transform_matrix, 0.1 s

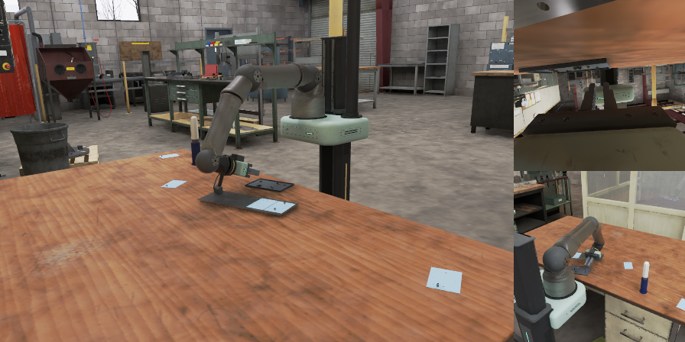R 455 158 809, -92 -15 -36, 16 -99 0, 13. Base. Camera 1322 1353 1209, -57 -78 -26, -80 60 -3
matrix: 0.357 0.162 -0.920 0.455 0.060 -0.987 -0.150 0.158 -0.932 -0.002 -0.362 0.809; gripper: 0.013
base: 0.000 0.000 0.000

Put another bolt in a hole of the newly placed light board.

matrix: 0.359 0.157 -0.920 0.455 0.057 -0.988 -0.147 0.159 -0.931 0.000 -0.364 0.806
